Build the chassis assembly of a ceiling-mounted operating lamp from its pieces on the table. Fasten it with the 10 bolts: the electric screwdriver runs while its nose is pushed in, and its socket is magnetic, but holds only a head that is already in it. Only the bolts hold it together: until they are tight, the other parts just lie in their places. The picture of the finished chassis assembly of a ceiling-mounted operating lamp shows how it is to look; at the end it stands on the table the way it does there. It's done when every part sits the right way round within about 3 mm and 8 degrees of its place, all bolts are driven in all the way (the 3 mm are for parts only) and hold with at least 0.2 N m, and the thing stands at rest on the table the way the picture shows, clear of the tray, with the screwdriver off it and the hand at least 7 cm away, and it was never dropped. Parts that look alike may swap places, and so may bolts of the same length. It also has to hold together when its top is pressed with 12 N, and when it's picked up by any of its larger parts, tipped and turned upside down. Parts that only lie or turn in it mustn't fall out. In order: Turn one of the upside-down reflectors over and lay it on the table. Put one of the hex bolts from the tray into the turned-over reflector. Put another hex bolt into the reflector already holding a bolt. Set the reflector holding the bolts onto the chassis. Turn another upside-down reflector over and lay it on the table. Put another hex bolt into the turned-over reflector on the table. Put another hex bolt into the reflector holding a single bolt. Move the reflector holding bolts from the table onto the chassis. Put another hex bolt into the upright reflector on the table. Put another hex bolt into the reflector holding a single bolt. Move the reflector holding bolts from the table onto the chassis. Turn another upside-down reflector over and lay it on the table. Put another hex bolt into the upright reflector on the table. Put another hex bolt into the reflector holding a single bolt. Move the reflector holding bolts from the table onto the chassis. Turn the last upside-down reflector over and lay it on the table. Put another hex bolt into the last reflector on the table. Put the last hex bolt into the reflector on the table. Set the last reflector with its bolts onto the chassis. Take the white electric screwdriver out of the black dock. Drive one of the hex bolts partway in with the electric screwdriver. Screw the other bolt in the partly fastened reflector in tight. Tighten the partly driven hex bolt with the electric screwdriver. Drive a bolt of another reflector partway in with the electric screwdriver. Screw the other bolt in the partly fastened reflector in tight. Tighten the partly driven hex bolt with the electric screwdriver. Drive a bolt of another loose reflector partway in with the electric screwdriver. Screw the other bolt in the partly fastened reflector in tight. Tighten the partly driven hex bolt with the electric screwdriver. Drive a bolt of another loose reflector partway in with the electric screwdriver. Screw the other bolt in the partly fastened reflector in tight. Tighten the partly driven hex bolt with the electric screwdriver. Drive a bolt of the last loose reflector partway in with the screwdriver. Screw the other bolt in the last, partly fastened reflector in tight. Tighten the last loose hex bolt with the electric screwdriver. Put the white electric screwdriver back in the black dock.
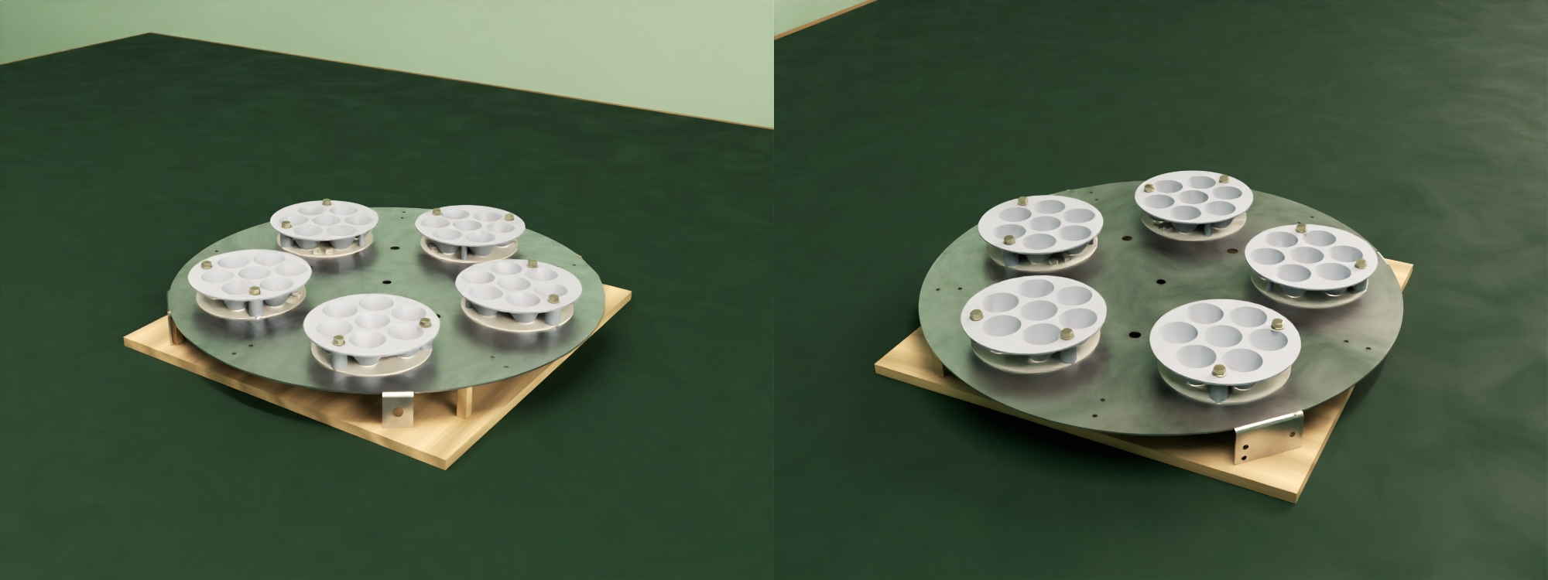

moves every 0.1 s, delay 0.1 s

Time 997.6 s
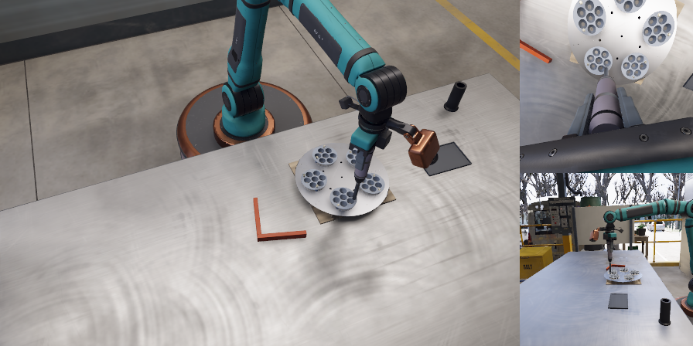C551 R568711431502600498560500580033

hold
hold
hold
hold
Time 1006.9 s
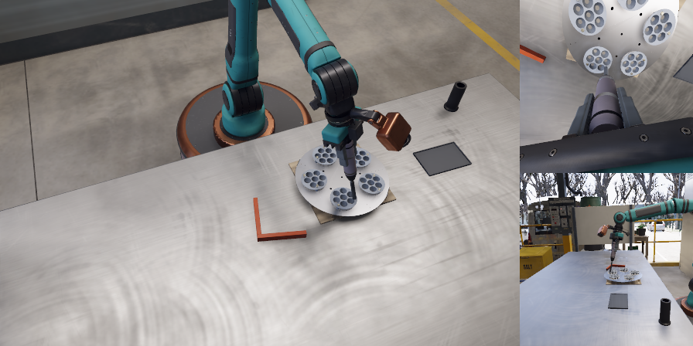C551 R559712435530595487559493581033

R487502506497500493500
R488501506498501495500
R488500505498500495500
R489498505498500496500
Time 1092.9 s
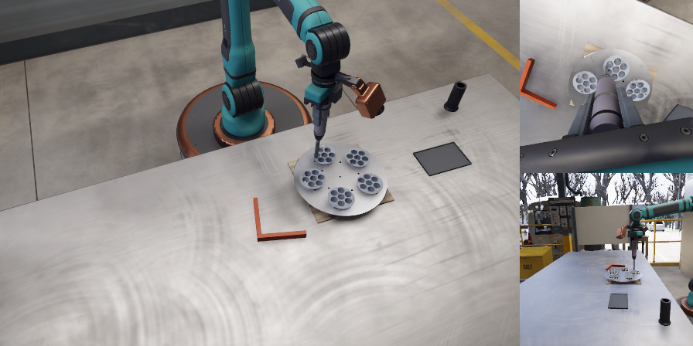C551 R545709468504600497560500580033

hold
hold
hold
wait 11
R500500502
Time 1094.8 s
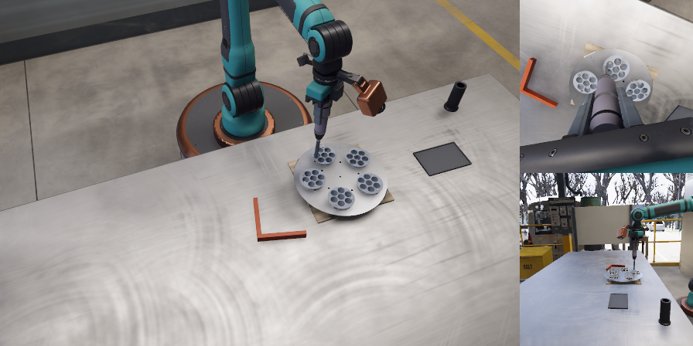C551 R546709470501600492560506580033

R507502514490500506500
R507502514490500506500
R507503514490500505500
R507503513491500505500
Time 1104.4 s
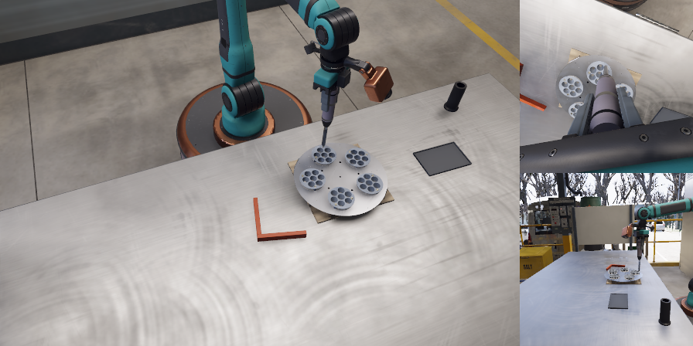C551 R551707479504600496560501580033

R500499501501500500500
hold
hold
hold
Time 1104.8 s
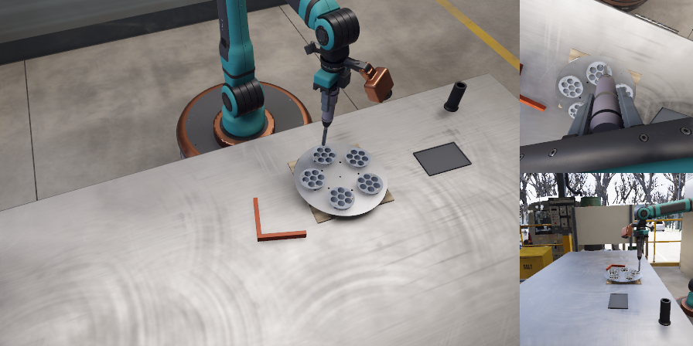C551 R551707479504600497560500580033

hold
R499500501
hold
hold
hold
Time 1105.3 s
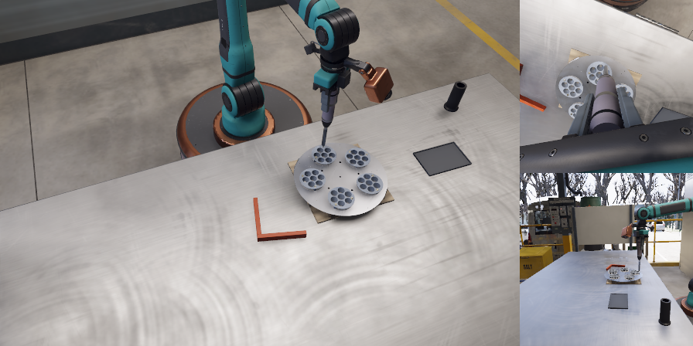C551 R551707479504600497560500580033

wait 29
R500500501
R501500500
R502500500
R502500500
R502500501
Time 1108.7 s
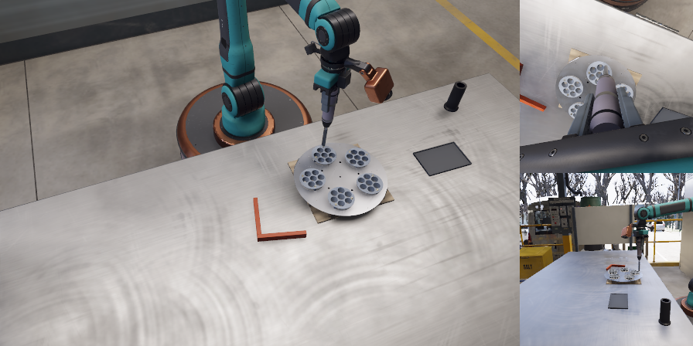C551 R551708479503600497560500580033

R501500503
R500500504
R498500504
R497500502
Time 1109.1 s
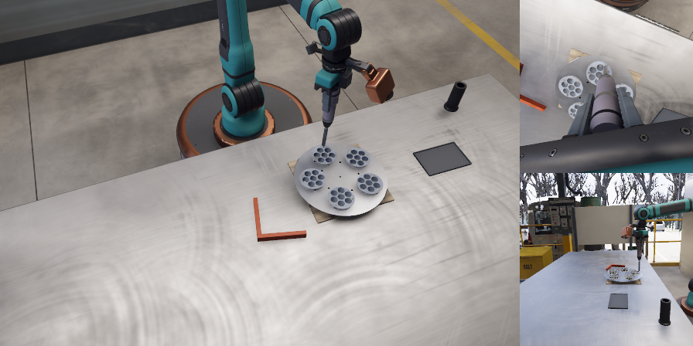C551 R552708479503600496560501580033

R496500501
R497500499
R498500499
R500500498
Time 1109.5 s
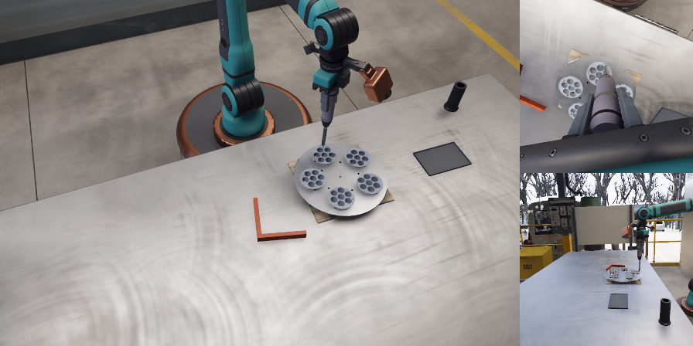C551 R551707479505600497560500580033

hold
R502500500
hold
R500500502
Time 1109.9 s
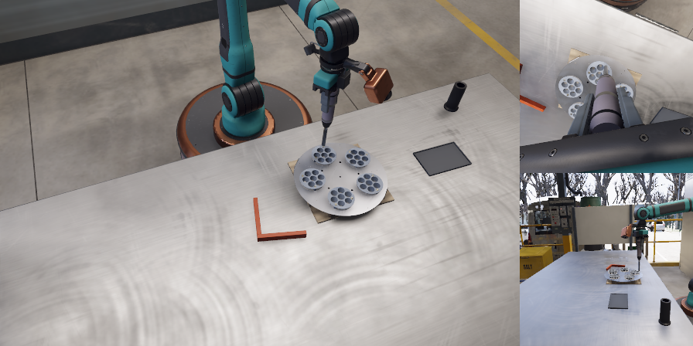C551 R551708479504600497560500580033

R499501502
R499501502
R500502502
hold
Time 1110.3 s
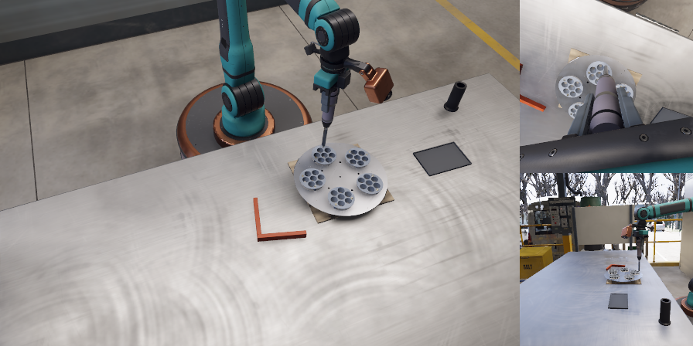C551 R551708479504600497560500580033

hold
R499502501
hold
hold
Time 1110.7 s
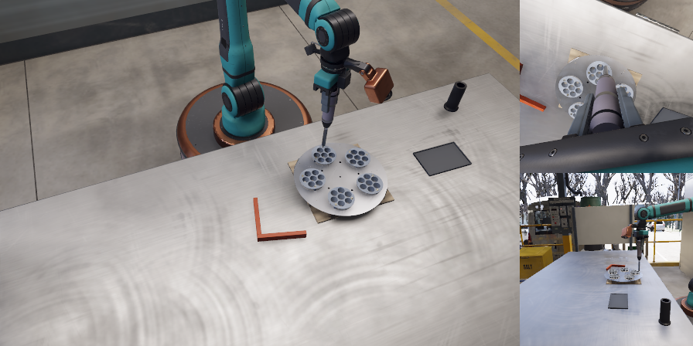C551 R551708479504600496560501580033

R500503502
hold
hold
R499502501
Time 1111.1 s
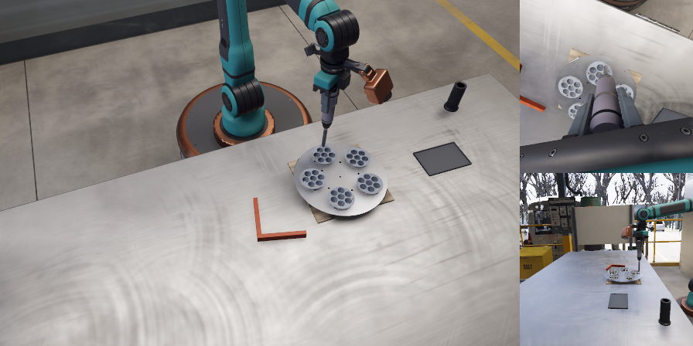C551 R551709479504600496560500580033

hold
R500503501
hold
hold
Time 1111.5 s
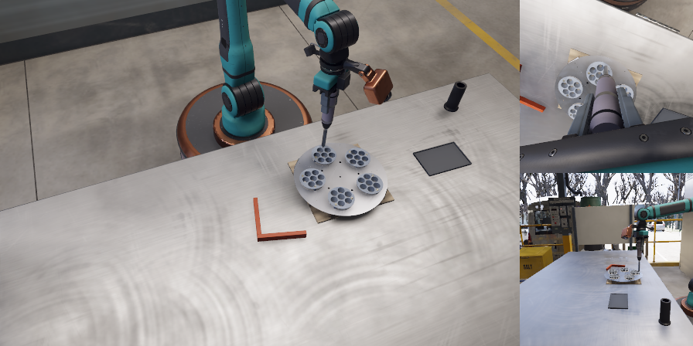C551 R551709479504600497560500580033

hold
hold
hold
hold
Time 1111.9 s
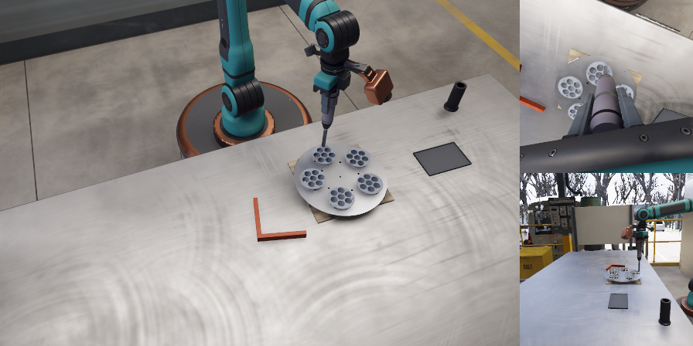C551 R551709479504600497560500580033

R499502502
hold
hold
hold
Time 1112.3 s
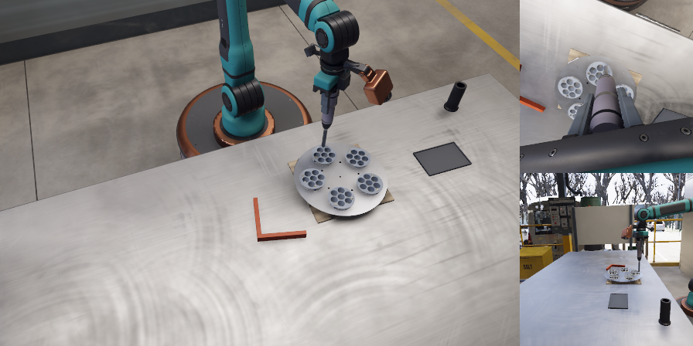C551 R551709479504600496560501580033

R500502501
hold
hold
R500502501
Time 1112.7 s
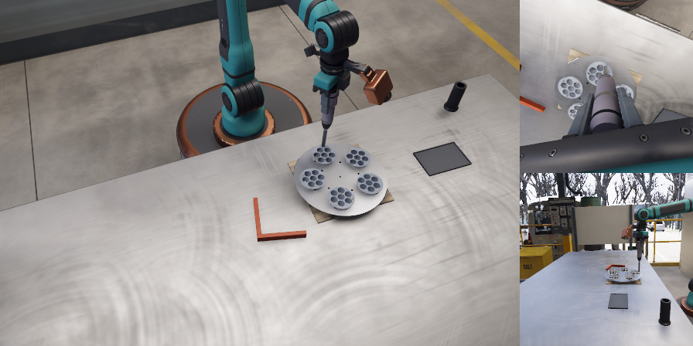C551 R551709479504600496560500580033

hold
hold
R499502502
hold
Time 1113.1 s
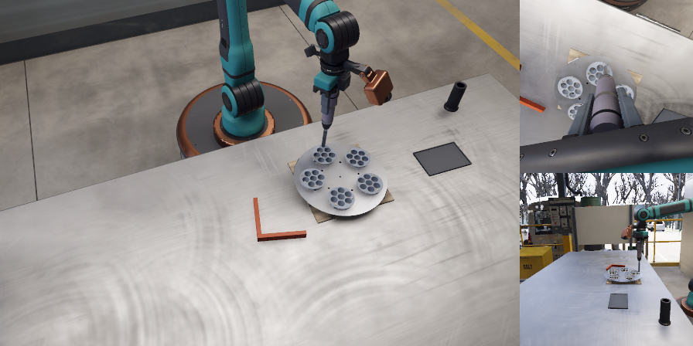C551 R551709479504600497560500580033

R499502502
hold
R500502501
hold
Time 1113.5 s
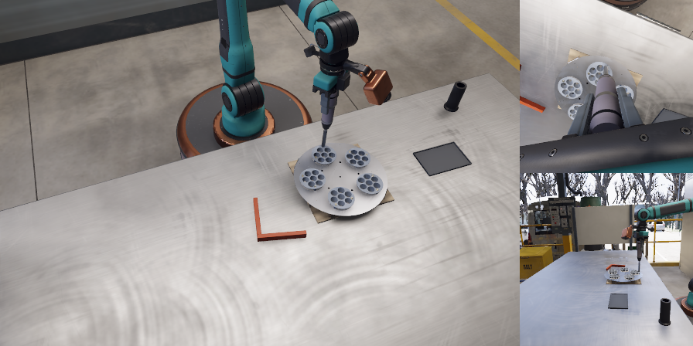C551 R551710479504600496560500580033

R500502501
hold
hold
hold
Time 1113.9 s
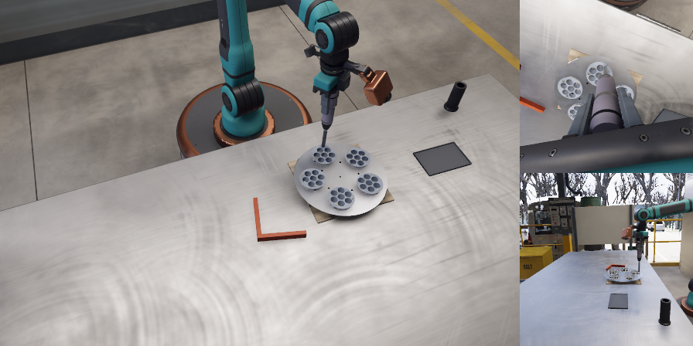C551 R551710479504600497560500580033

R499502501
hold
R500502501
hold
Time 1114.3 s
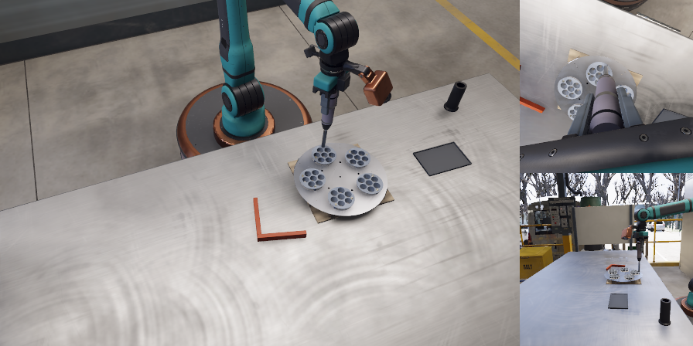C551 R551710479504600497560500580033

hold
hold
R500502502
hold
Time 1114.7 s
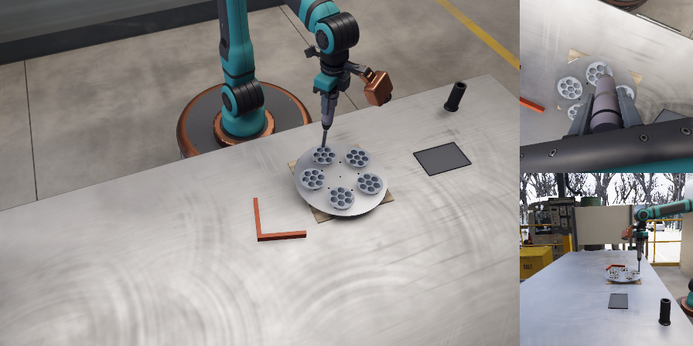C551 R551710479504600497560500580033

hold
R499502501
hold
hold
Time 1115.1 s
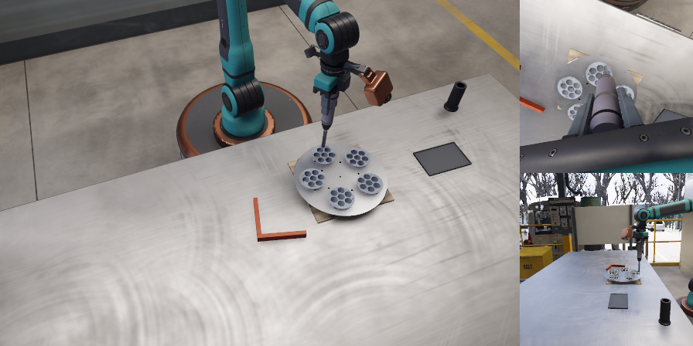C551 R551710479504600497560500580033

R500502501
hold
hold
hold
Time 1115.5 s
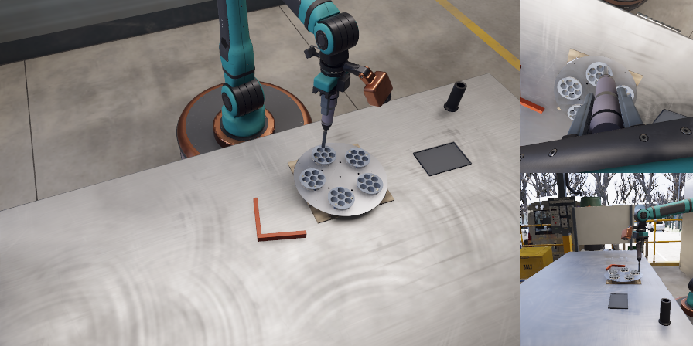C551 R551710479504600497560500580032

hold
hold
hold
hold
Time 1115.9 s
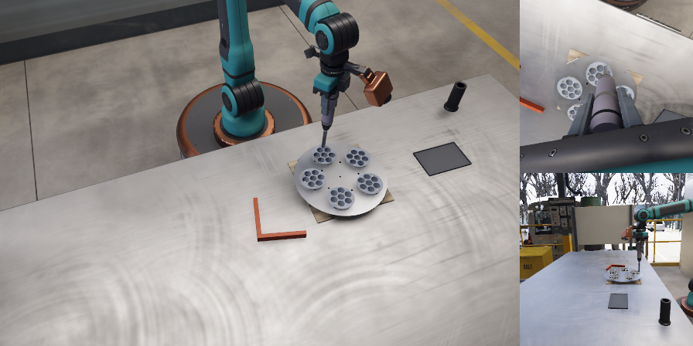C551 R551710479504600497560500580033

hold
hold
hold
hold
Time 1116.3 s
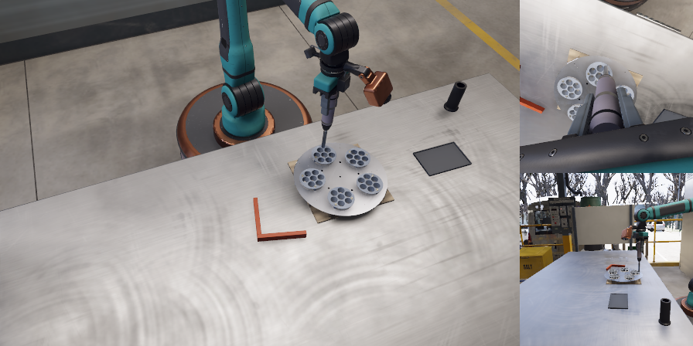C551 R551710479504600497560500580033

hold
hold
hold
hold
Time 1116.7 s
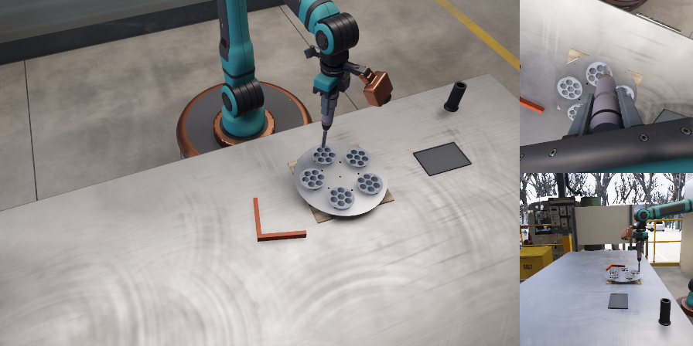C551 R551710479504600497560500580033

hold
hold
hold
hold
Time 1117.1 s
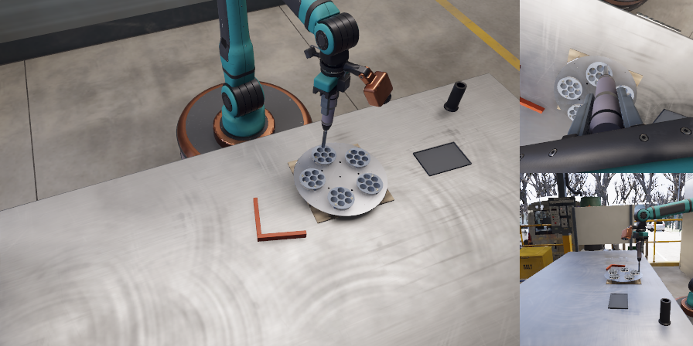C551 R551710479504600497560500580033

hold
hold
hold
hold
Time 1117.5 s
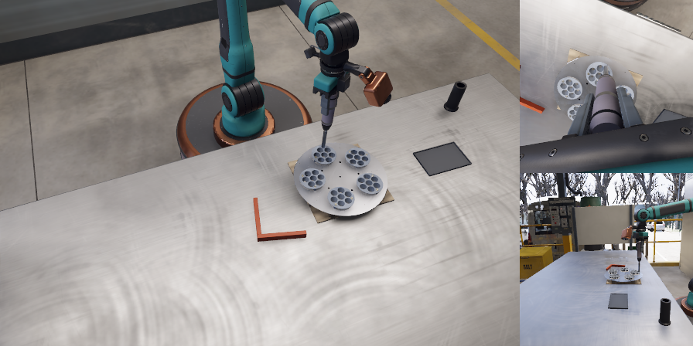C551 R551710479504600497560500580033

hold
hold
hold
hold
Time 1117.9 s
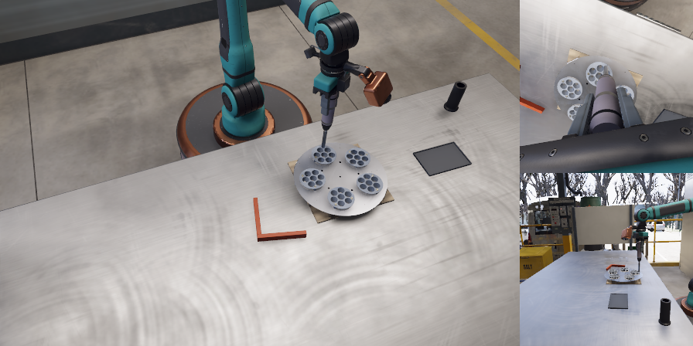C551 R551710479504600497560500580033

R498501499501500499500
R496499496504500498500
R494499492506500496500
R493500489508500495500
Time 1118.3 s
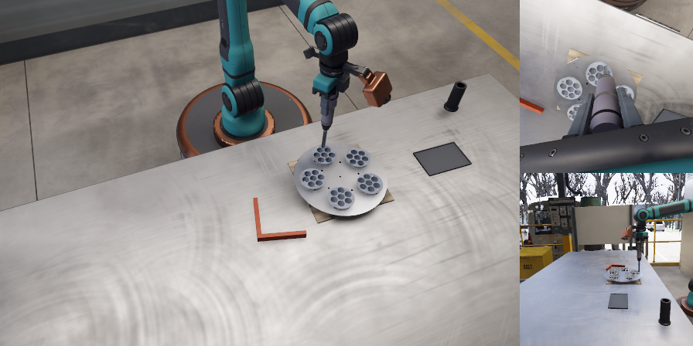C551 R551710478506600500560497580033

R492500488509500495500
R493501488509500495500
R493501488509500495500
R492502488509500495500
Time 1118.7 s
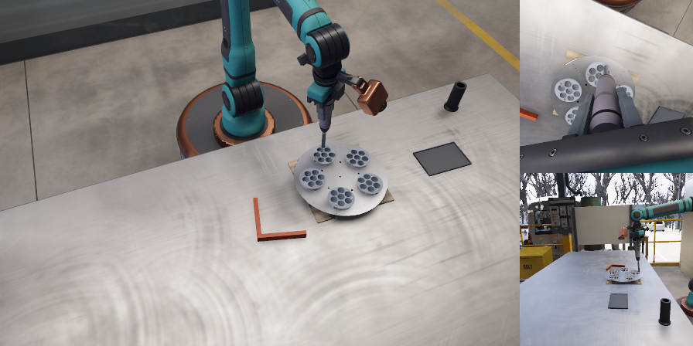C551 R548710473512599512559484579033

R492502488509501495500
R491502488509501495500
R492502489508500495500
R492502490507500495500
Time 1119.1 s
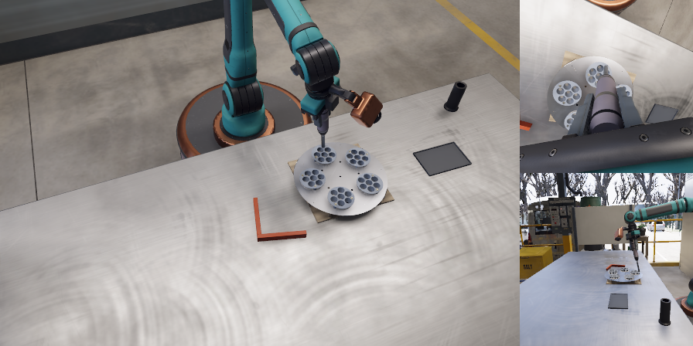C551 R546711469519595524558470576033

R493501490506500496500
R493500490506500497500
R494498492504500498500
R496495495
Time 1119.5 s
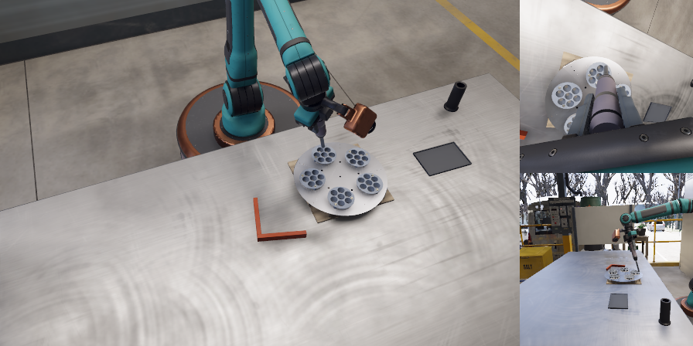C551 R543712465523592532556460573033

R498491498
R499489499499500500500
R499487500497500502500
R500486502494500503500
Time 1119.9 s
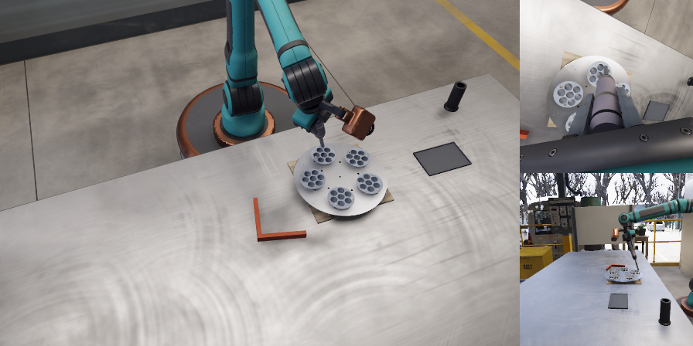C551 R543711464524591532556459572033

R501484504491500505500
R502483506488499506500
R502484506485500508500
R503486508484500509500
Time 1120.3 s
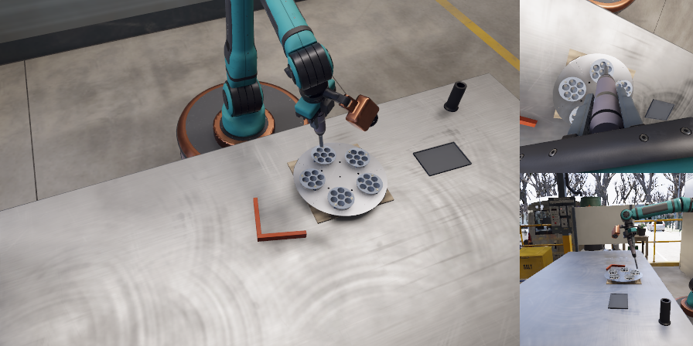C551 R543705465518596521558472577033

R503490508484500509500
R503493507486500508500
R502498505489500506500
R501504504492500504500
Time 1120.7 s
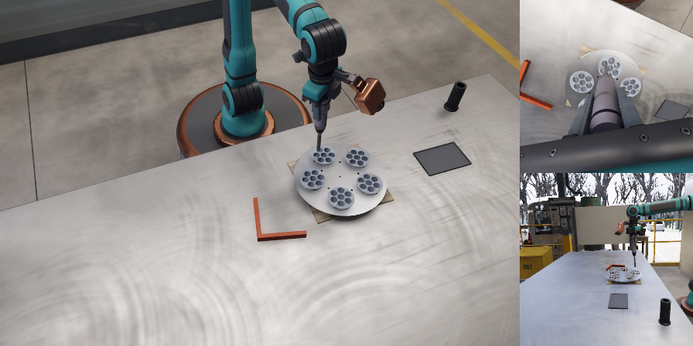C551 R544703467508600504560492580032

R500507503495500502500
R500506502
R500502502
hold
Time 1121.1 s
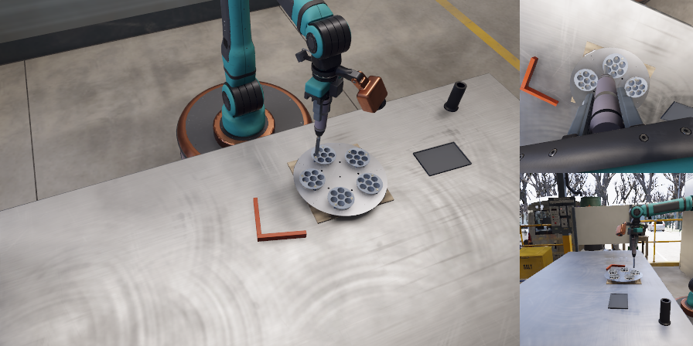C551 R545705468504600497560500580033

R499499501
hold
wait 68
R499499501
R499501501
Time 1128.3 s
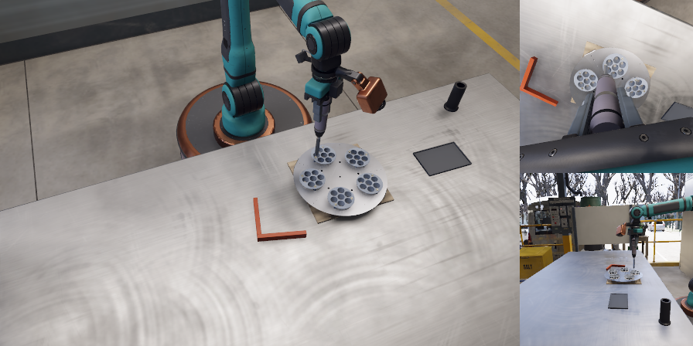C551 R545706468504600497560500580033

R498503501
R498504501
hold
R499501501
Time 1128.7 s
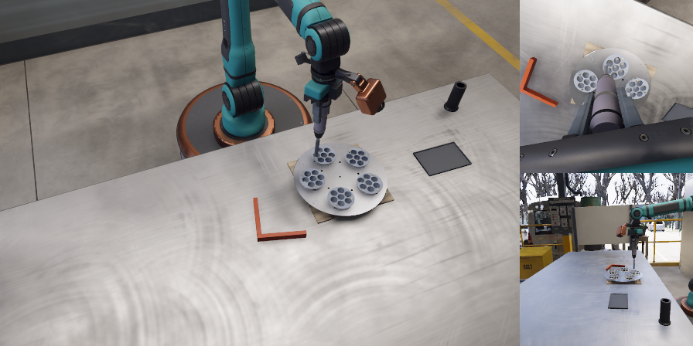C551 R544707468504600497560500580033

R500500501
R500500501
R500500501
R499500501
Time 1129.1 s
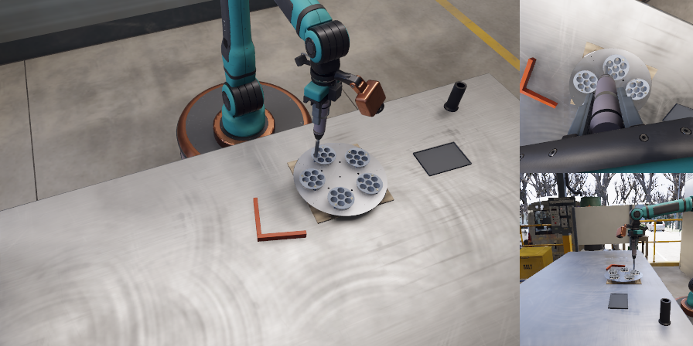C551 R544708468504600497560500580033

R499501501
R499502501
hold
hold
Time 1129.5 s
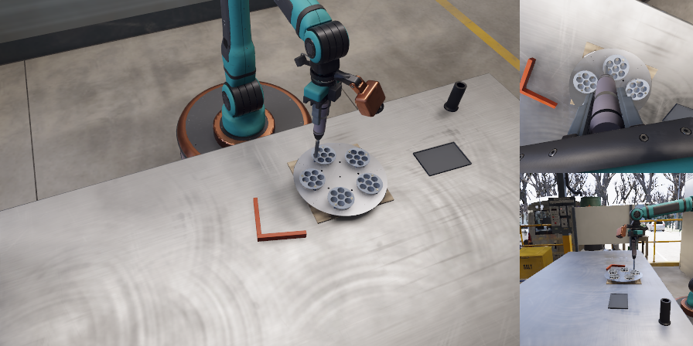C551 R544708468505600497560500580033

R500502501
hold
hold
R499502501
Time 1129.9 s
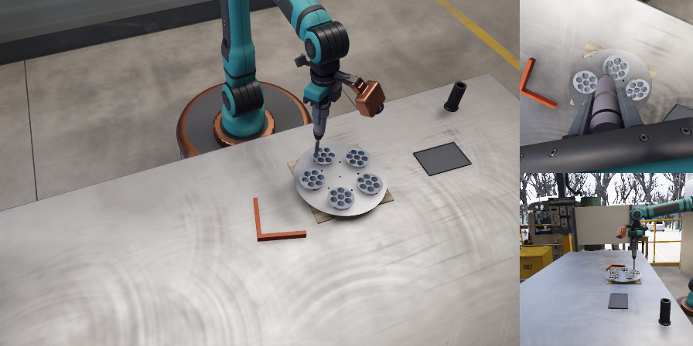C551 R544709468504600497560500580033

R499502501
R499502501
hold
R500503501
